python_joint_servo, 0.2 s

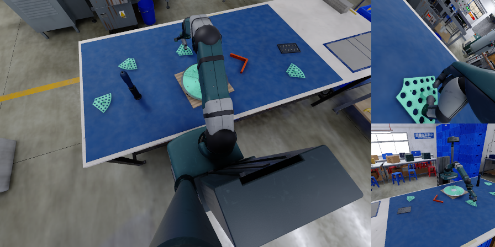R joints 10 59 60 24 -7, 804 -114 30, -1 -8 -100, 100 -6 -1, 11, tips 17 29 106, 18 65 107, 6 44 74. Torso joints 510. Base. Camera -7 155 676, 34 -12 -93, -33 -95 0
arm.servo_j([0.167, 1.029, 1.040, 0.426, -0.128])
arm.gripper.move(0.011)
arm.move_thumb(0.017, 0.029, 0.106)
arm.move_index(0.018, 0.065, 0.107)
arm.move_middle(0.006, 0.044, 0.074)
torso.move(0.510)
base.move(0.000, 0.000, 0.000)

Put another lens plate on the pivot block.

arm.servo_j([0.168, 1.038, 1.047, 0.409, -0.129])
arm.move_thumb(0.017, 0.028, 0.106)
arm.move_index(0.017, 0.065, 0.107)
